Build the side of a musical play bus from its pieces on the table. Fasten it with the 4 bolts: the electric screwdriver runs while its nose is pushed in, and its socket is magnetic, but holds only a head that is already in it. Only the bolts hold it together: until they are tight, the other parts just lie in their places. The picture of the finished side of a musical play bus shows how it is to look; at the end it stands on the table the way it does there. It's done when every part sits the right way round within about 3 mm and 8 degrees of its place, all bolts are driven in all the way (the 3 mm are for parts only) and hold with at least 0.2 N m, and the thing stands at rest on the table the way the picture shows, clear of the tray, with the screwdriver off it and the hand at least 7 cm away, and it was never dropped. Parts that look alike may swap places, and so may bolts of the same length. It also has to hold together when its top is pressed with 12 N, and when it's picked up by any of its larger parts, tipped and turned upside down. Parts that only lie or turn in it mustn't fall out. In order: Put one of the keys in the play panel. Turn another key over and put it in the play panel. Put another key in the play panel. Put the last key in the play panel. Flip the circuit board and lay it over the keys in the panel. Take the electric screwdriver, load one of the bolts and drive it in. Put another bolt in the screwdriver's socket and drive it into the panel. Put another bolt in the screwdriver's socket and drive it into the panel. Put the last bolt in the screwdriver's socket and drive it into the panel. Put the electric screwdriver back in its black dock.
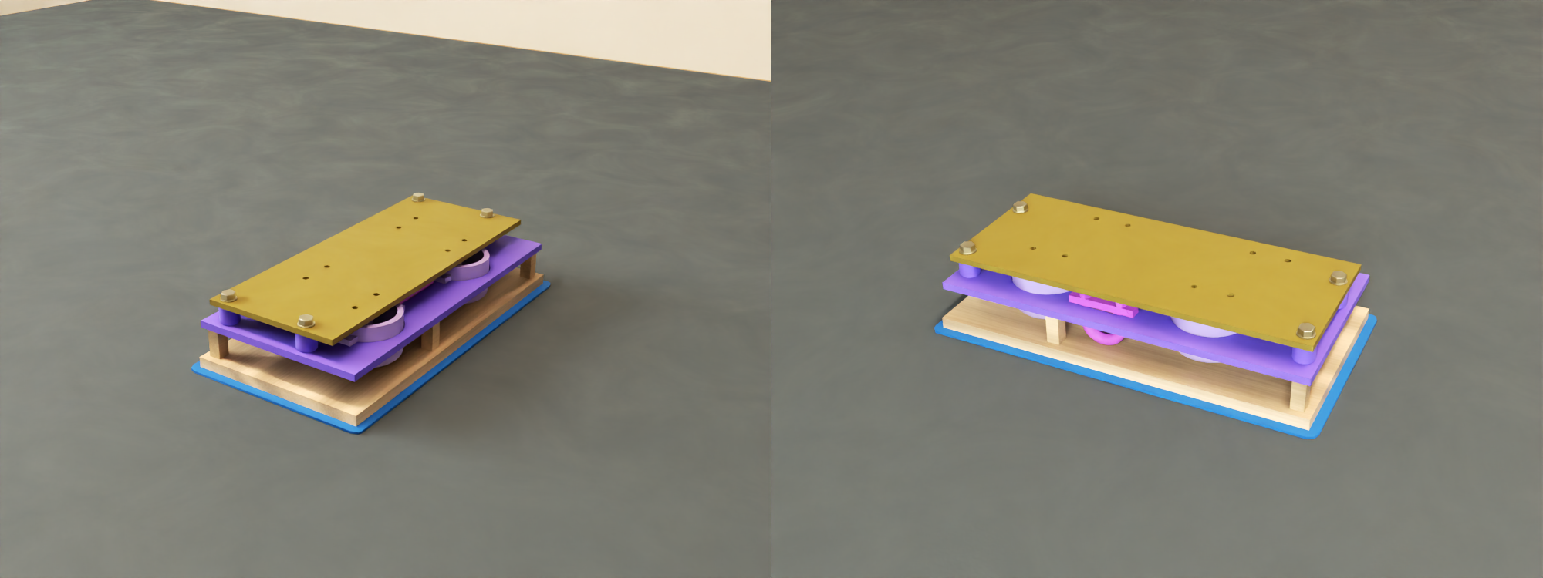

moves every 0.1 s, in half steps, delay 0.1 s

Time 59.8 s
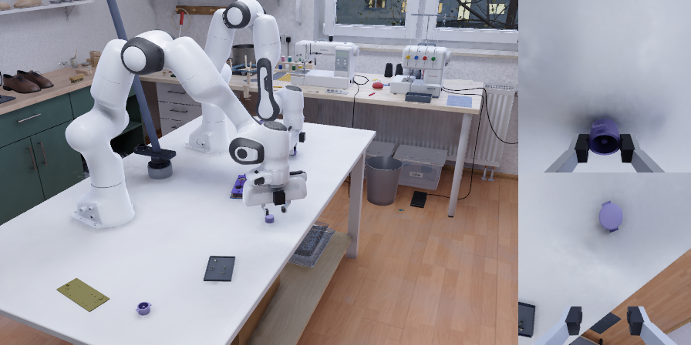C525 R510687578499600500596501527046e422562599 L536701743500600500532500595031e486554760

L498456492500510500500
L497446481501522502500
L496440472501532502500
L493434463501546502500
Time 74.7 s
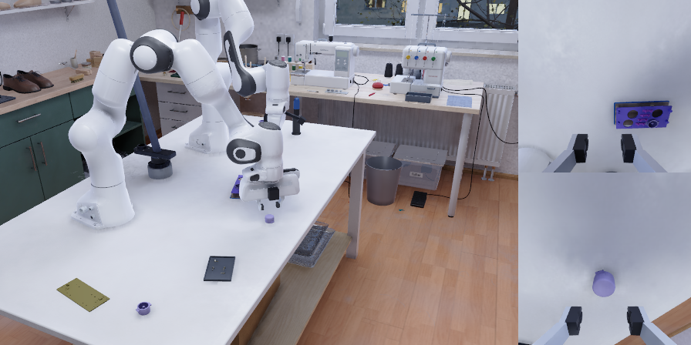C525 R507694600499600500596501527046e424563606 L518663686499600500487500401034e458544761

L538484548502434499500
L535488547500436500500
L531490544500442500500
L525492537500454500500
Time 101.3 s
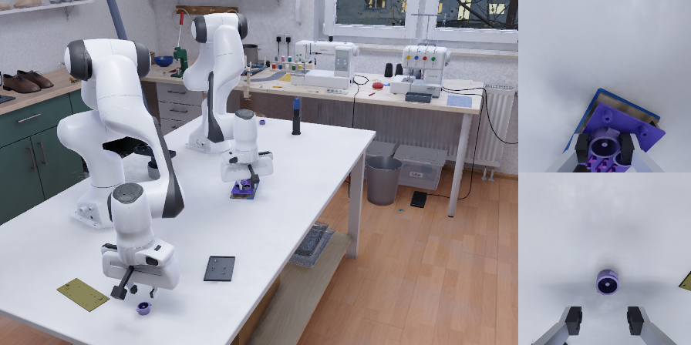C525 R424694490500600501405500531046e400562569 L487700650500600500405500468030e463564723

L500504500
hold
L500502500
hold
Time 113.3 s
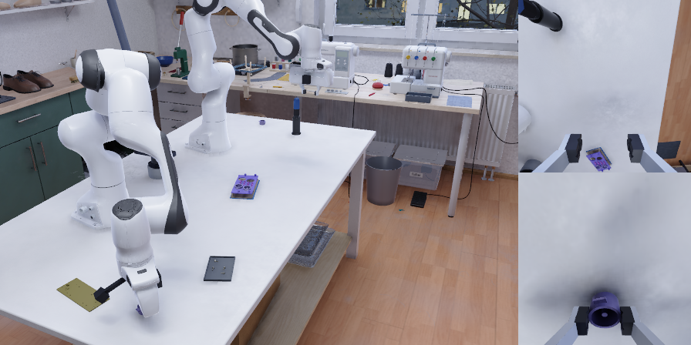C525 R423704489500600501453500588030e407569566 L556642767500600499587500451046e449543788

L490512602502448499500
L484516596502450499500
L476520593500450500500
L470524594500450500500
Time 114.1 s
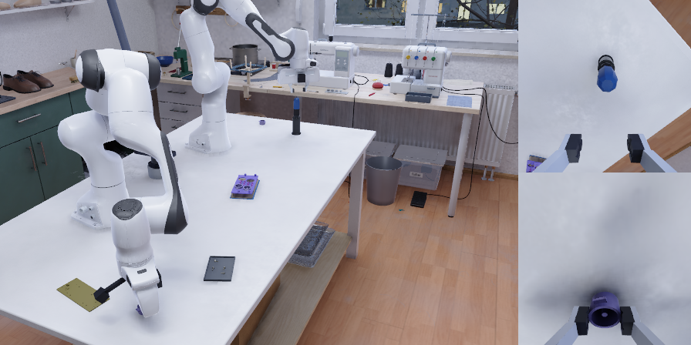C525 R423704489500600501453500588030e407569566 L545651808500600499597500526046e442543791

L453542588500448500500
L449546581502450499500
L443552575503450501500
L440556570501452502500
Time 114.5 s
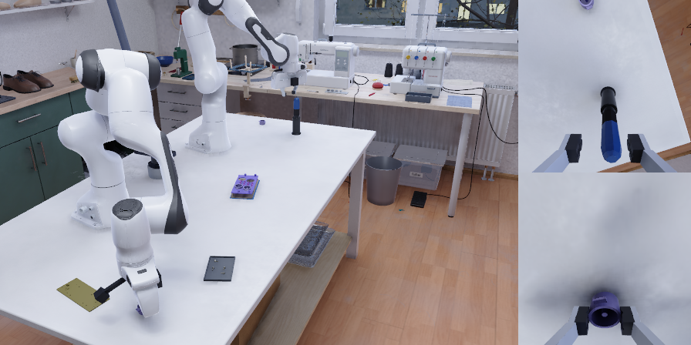C525 R423704489500600501453500588030e407569566 L535660826500600499579500561046e443543791

L438562562500452500500
L435566556502452499500
L435568552501454502500
L439566550500456500500
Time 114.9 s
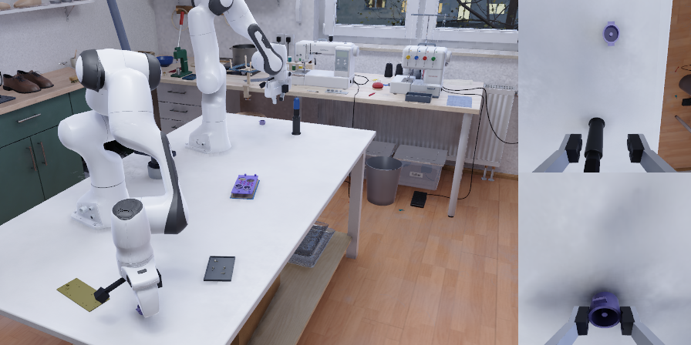C525 R423704489500600501453499588030e407569566 L522674840500600499553501585046e450543791

L442564548500458500500
L441562551503458501500
L446558546503462501500
L455548539501468502500
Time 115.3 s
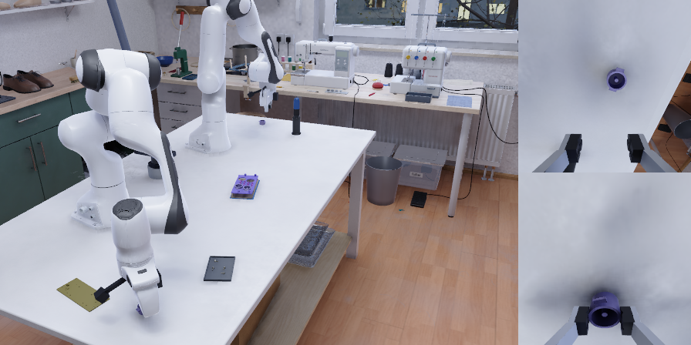C525 R423704489500600501453499588030e407569566 L509687850500600499523501597046e468546790

L467536527501478502500
L478524519501486502500
L489514509502492499500
L495506503
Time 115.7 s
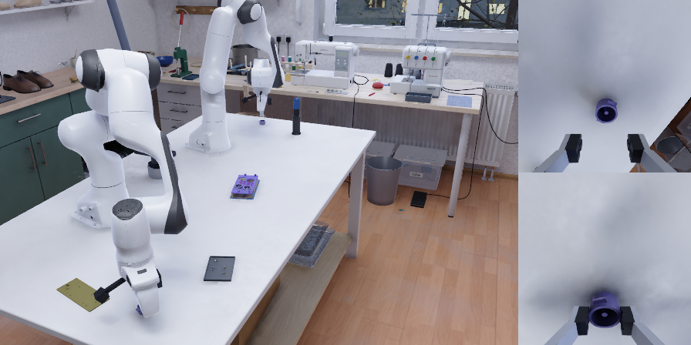C525 R423704489500600501453499588030e407569566 L503693855500600499508501600046e480551793

hold
hold
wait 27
R500496500
R500490500
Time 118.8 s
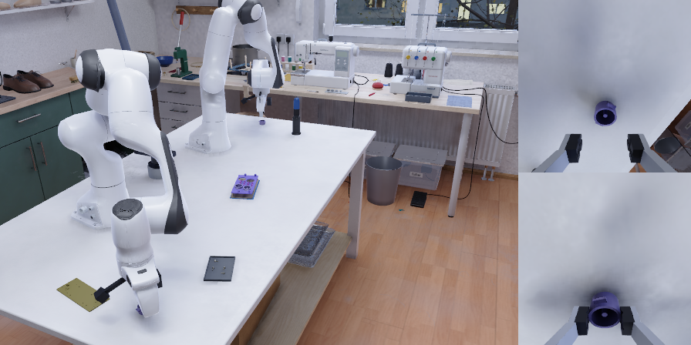C525 R423704489500600501453500588030e407569566 L502694855500600500508500600046e480551794

R502480499
R503474501500498500500
R510468506500494500500e499482523
R521466513500490500500
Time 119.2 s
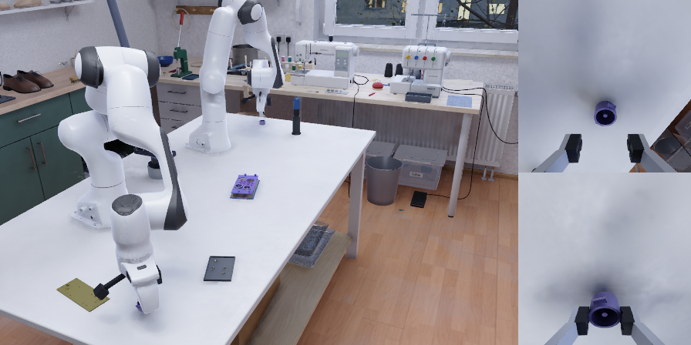C525 R423700489500600500453500588030e406567568 L502694855500600500508500600046e480551794

R539466524500482500500
R551468534500474500500
R564476542500468500500
R575484548501464502500
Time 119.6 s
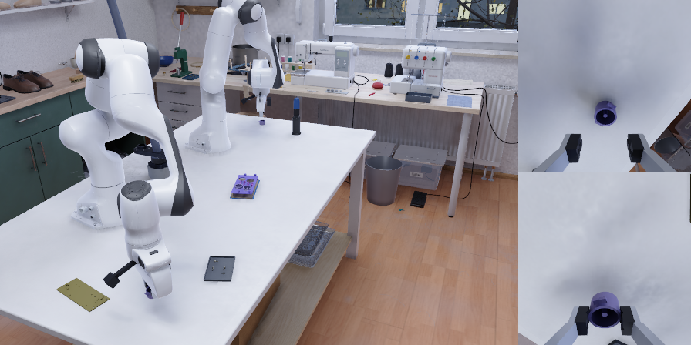C525 R430693494501600500442500581030e406562574 L502694855500600500508500600046e480551794

R583488555501458502500
R588488559500456500500
R587488562499456498500
R582490565500458500500
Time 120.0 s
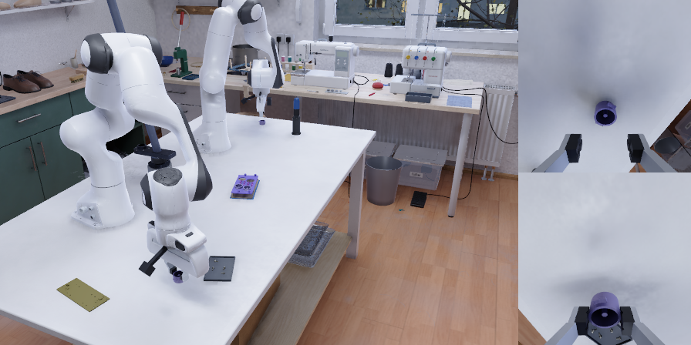C525 R447690505500600500421500561030e407560579 L502694855500600500508500600046e480551794

R577492569500456500500
R577490576500454500500
R574492580500454500500
R571492582500456500500e512494530
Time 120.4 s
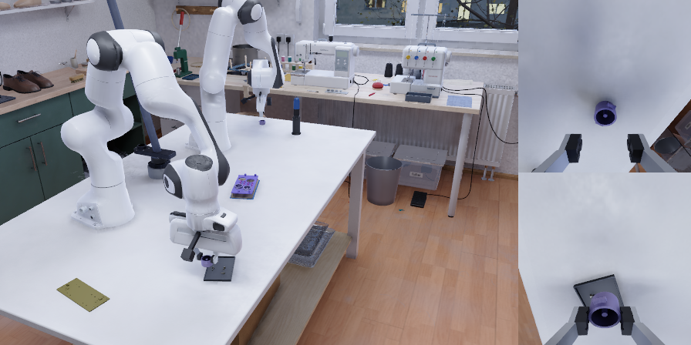C525 R464688520500600500405500532030e409558585 L502694856500600500508500600046e480551794

R564494579502458499500
R562492580502458499500
R558494584500456500500
R558494592500454500500
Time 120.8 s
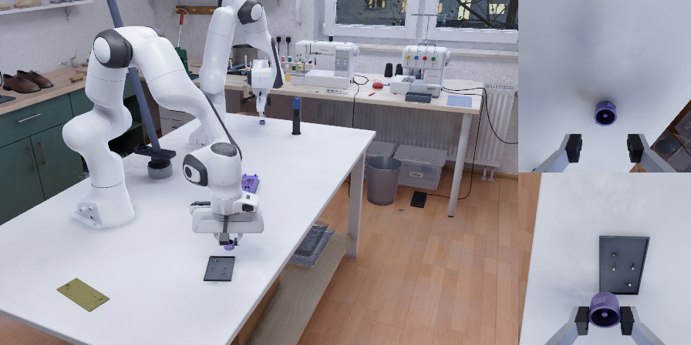C525 R478686536500600500400500500030e411557590 L502694855500600500508500600046e480551794

R551496595500454500500
R546498596500456500500
R542498596500456500500
R538500593500458500500
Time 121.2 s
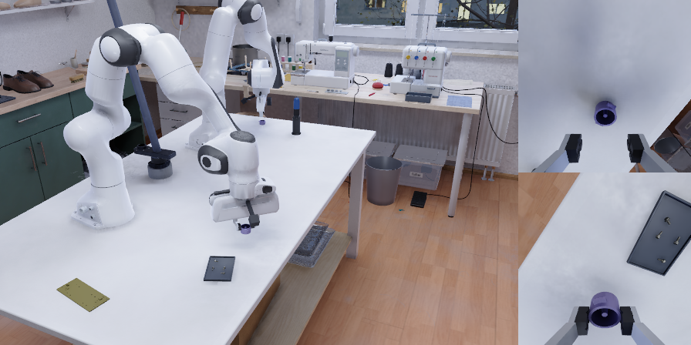C525 R489685556500600499406499467030e412556595 L502694855500600500508500600046e480551794

R534498595502456499500
R533500601503456501500
R529500603500454500500e509500529
R524502606500454500500
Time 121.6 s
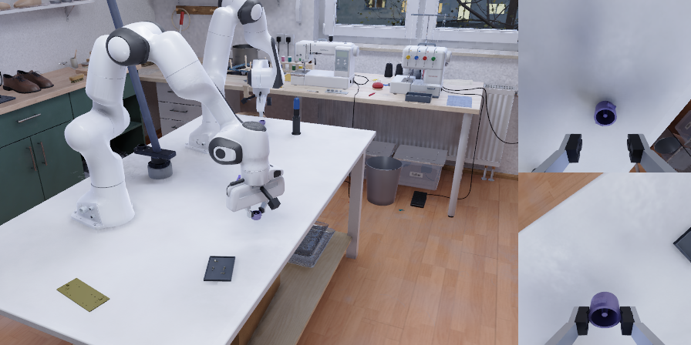C525 R496685577500600500421499438030e414556599 L502694856500600500508500600046e480551794

R518500602500456500500
R511500599500458500500
R508502601501458502500
R504504605501456502500
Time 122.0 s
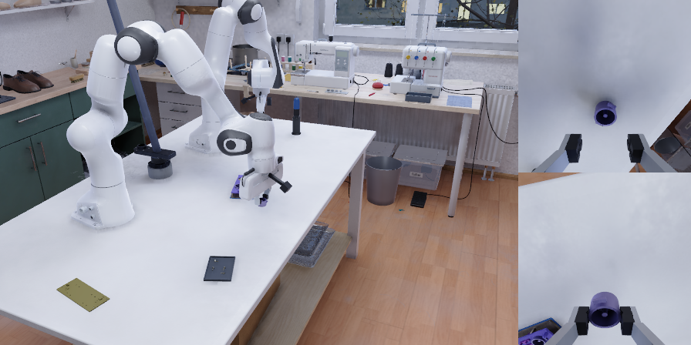C525 R500685598500600499446499416030e415556605 L502694855500600500508500600046e480551794

R502504606500454500500
R500504607502454499500
R495504603503456501500
R489506600501458502500
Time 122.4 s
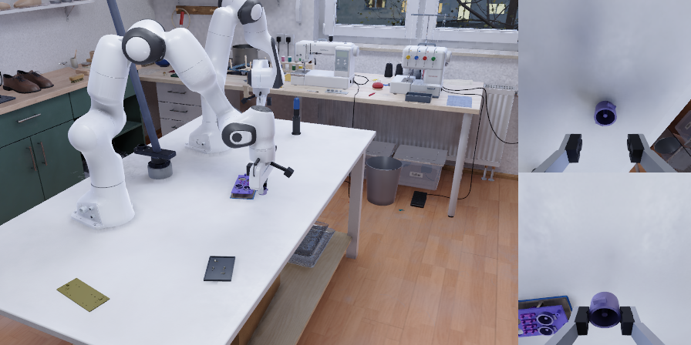C525 R501686620499600499477499403030e416557610 L502694855500600500508500600046e480551794

R484506598500456500500e503502530
R478506601500456500500
R475508599500456500500
R473510595501458502500
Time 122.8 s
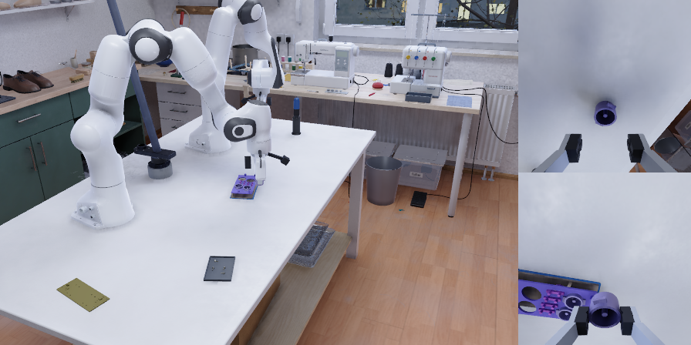C525 R498687642499600499509499400030e417557616 L502694855500600500508500600046e480551794

R472514591503460501500
R475516583502464499500
R479522569500470500500
R484522554500476500500
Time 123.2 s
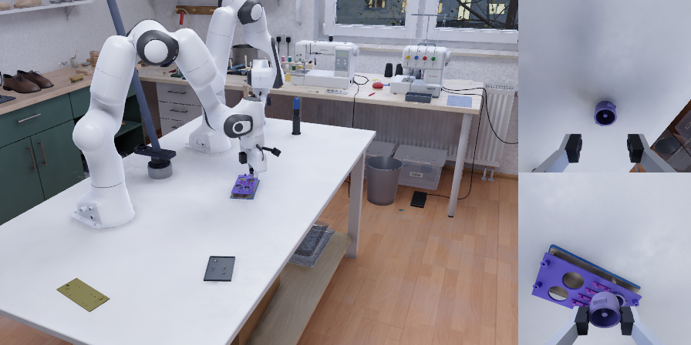C525 R492690660499600499538500407030e419559620 L502694855500600500508500600046e480551794

R492522534501484502500
R495518519502492499500
R498516508
R499510503
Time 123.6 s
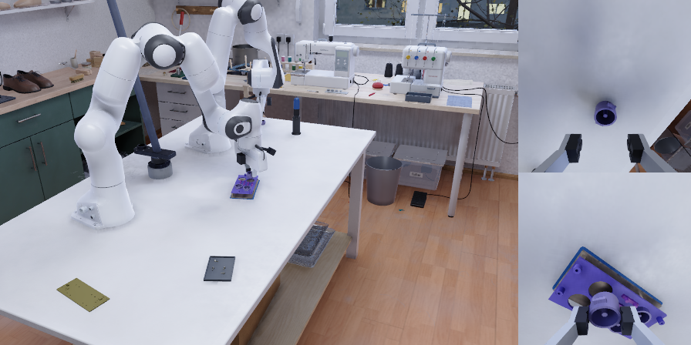C525 R490694669499600499549500413030e422562623 L502694855500600500508500600046e480551794

hold
R500502500
hold
hold
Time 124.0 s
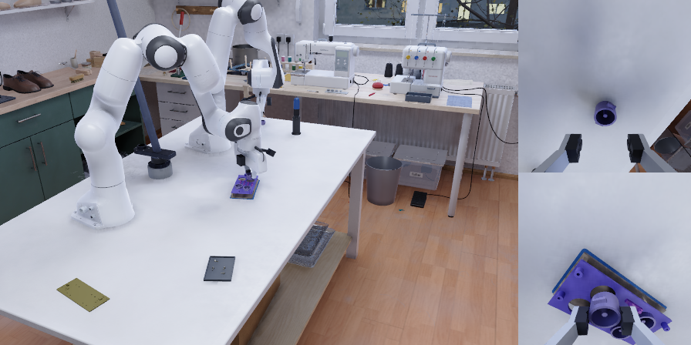C525 R490696669499600499550500413030e423563623 L502694856500600500508500600046e480551794

hold
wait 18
R500504500
R499508503500496500500
R499510503502486499500
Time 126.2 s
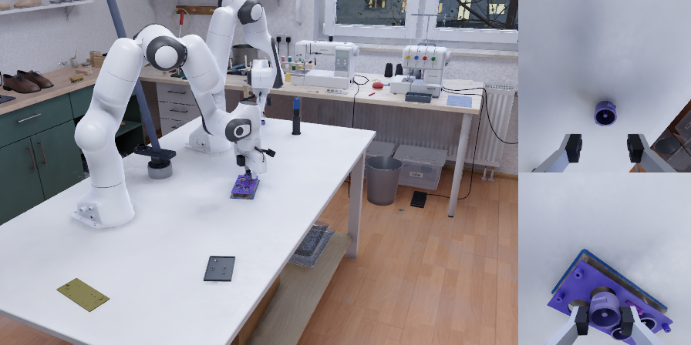C525 R490697669499600499550500413030e423563623 L502694855500600500508500600046e480551794

R499508503502472499500
R500508500500458500500
R498506501500448500500
R498506501500444500500e506504490
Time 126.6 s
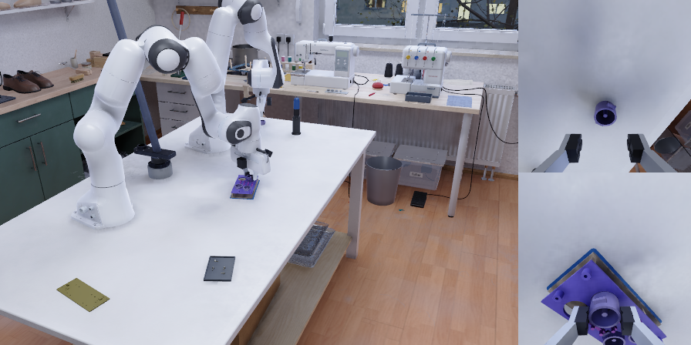C525 R489698670500600500569500428030e425564622 L502694855500600500508500600046e480551794

R498506501500446500500
R500506500500460500500
R500508500500474500500
R500508500500488500500
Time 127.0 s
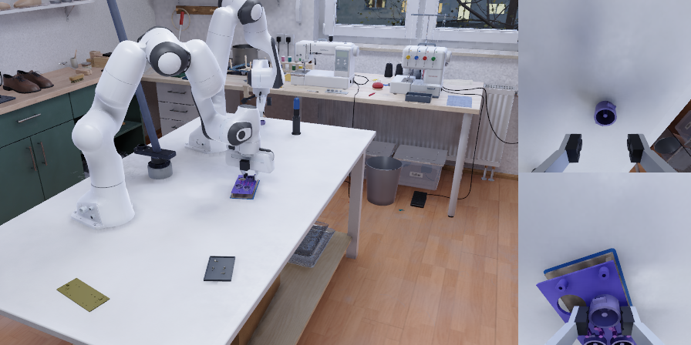C525 R489700670500600500590500456030e427566620 L502694855500600500508500600046e480551794

R500508500
R500504500500500500500
R500502500
R500502500
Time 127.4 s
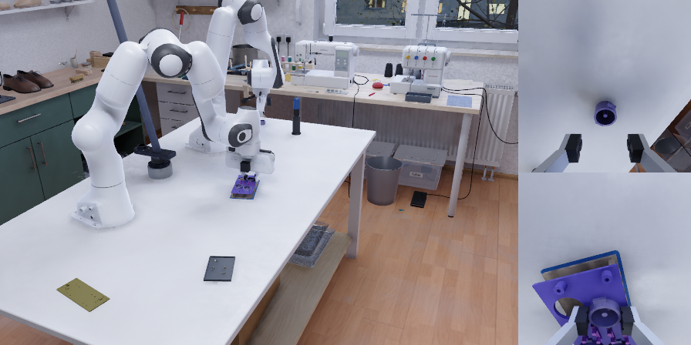C525 R489701670500600500591500459030e428567620 L502694855500600500508500600046e480551794

hold
hold
hold
hold
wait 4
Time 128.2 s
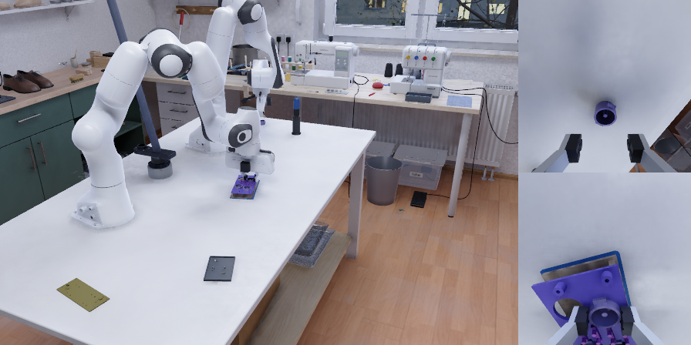C525 R489701670500600500591500459030e428567620 L502694856500600500508500600046e480551794

hold
hold
hold
hold
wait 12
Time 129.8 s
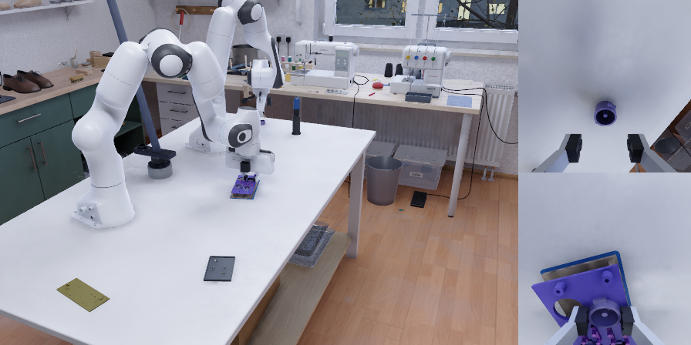C525 R489701670500600500591500459030e428567620 L502694855500600500508500600046e480551794

hold
hold
hold
hold
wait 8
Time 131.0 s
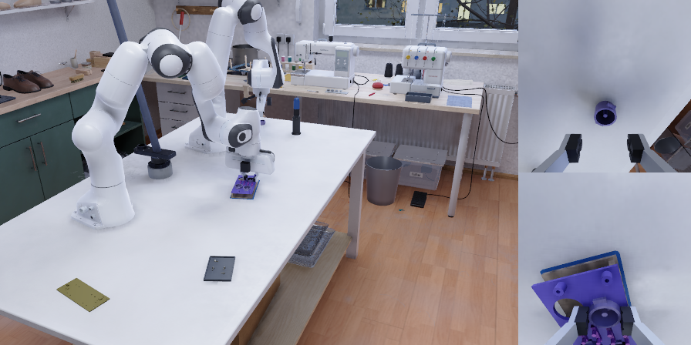C525 R489701670500600500591500459030e428567620 L502694855500600500508500600046e480551794

hold
hold
hold
hold
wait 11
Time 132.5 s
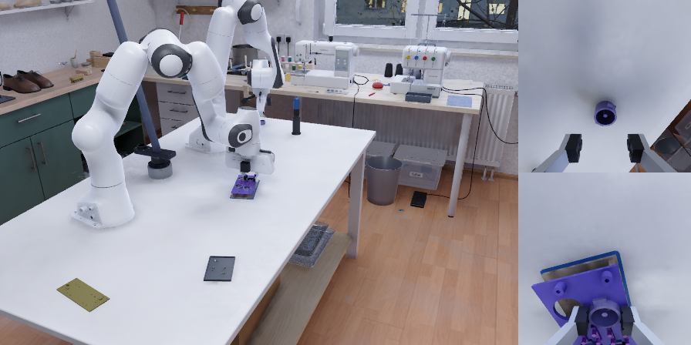C525 R489701670500600500591500459030e428567620 L502694855500600500508500600046e480551794

hold
hold
hold
hold
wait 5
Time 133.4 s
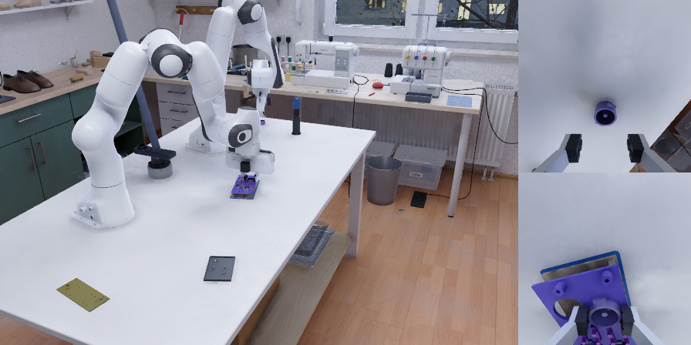C525 R489701670500600500591500459030e428567620 L502694855500600500508500600046e480551794

hold
hold
hold
hold
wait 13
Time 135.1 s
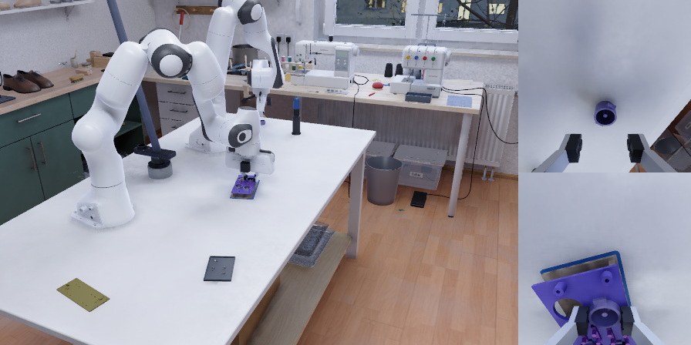C525 R489701670500600500591500459030e428567620 L502694855500600500508500600046e480551794

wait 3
R500500500500498500515 L501502502
R500500500500498500503 L499510503
L498520501
L496532500
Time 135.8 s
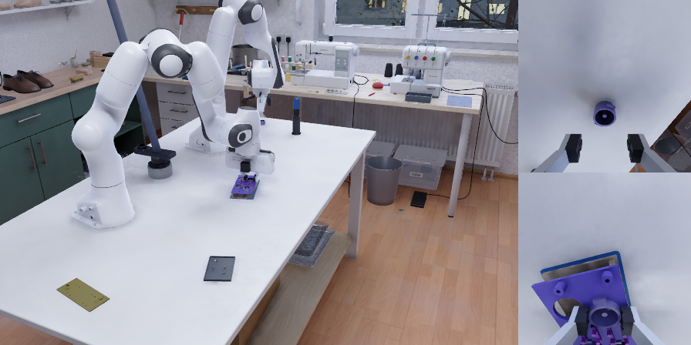C525 R489701670500600500591500460034e428567620 L502695856500600500508500600046e481552795

L497536502
R500496500 L497534502
R500488500 L498524501
R500480500 L500514500
